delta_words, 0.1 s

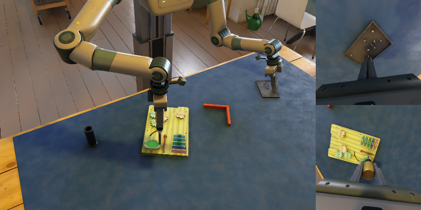R 5 788 724, 1 100 0, 5 0 -100, 34. L 661 958 1114, 27 94 -22, 62 0 78, 2. Base. Camera 1736, 0 69 72, 100 0 0

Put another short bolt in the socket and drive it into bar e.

R left 1 up 2 tipaway 0 close 34 L right 0 close 2 B500500500
